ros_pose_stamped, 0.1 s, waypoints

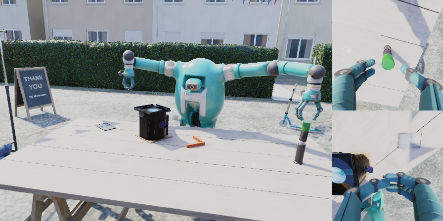R 393 -390 299, 0 0 -100, -35 -94 0, 0, tips 0 -4 128, 12 3 129, -12 4 130. L 393 712 262, 0 0 -100, -45 90 0, 55, tips 0 37 145, 12 -35 146, -12 -35 146. Base. Camera 1754 517 587, -88 -40 -26, -42 91 3
right_pose: {position: {x: 0.3932, y: -0.3900, z: 0.2986}, orientation: {x: 0.984, y: -0.180, z: -0.001, w: 0.001}}
right_gripper: {position: 0.0000}
right_thumb: {thumb_x: 0.0000, thumb_y: -0.0038, thumb_z: 0.1281}
right_index: {index_x: 0.0115, index_y: 0.0027, index_z: 0.1292}
right_middle: {middle_x: -0.0115, middle_y: 0.0036, middle_z: 0.1300}
left_pose: {position: {x: 0.3929, y: 0.7124, z: 0.2615}, orientation: {x: 0.229, y: -0.973, z: 0.002, w: 0.002}}
left_gripper: {position: 0.0553}
left_thumb: {thumb_x: 0.0000, thumb_y: 0.0371, thumb_z: 0.1452}
left_index: {index_x: 0.0115, index_y: -0.0352, index_z: 0.1462}
left_middle: {middle_x: -0.0115, middle_y: -0.0354, middle_z: 0.1464}
base: {forward: 0.0000, left: 0.0000, turn_left: 0.000}

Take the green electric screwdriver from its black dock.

right_pose: {position: {x: 0.3935, y: -0.3899, z: 0.2991}, orientation: {x: 0.984, y: -0.176, z: 0.000, w: -0.002}}
right_thumb: {thumb_x: 0.0000, thumb_y: -0.0021, thumb_z: 0.1262}
right_index: {index_x: 0.0115, index_y: 0.0012, index_z: 0.1283}
right_middle: {middle_x: -0.0115, middle_y: 0.0014, middle_z: 0.1286}
left_pose: {position: {x: 0.3936, y: 0.7114, z: 0.2365}, orientation: {x: 0.230, y: -0.973, z: 0.001, w: 0.002}}
left_thumb: {thumb_x: 0.0000, thumb_y: 0.0373, thumb_z: 0.1452}
base: {forward: -0.0002, left: 0.0004, turn_left: 0.000}
